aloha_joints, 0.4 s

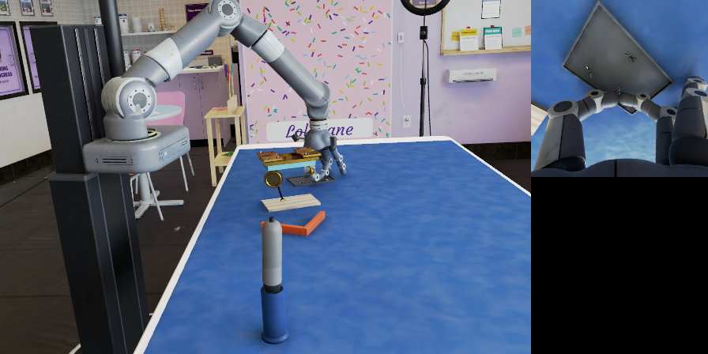R joints -57 52 -23 91 15 49 -60, 518 386 12, 0 1 -100, 38 93 0, 0, tips 0 -13 158, 30 113 167, 0 9 160, -30 111 168. Torso joints 723. Base. Camera 780 -1210 504, -26 92 -28, 96 26 -6
[-0.989, 0.912, -0.408, 1.595, 0.267, 0.859, -1.056, 0.00, 0.000, -0.013, 0.158, 0.030, 0.113, 0.167, 0.000, 0.009, 0.160, -0.030, 0.111, 0.168, 0.723, 0.000, 0.000, 0.000]

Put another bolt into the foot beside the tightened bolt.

[-1.191, 0.898, -0.580, 1.697, 0.374, 0.790, -0.707, 0.00, 0.000, -0.011, 0.157, 0.030, 0.109, 0.169, 0.000, 0.006, 0.159, -0.030, 0.106, 0.171, 0.725, 0.000, 0.000, 0.000]
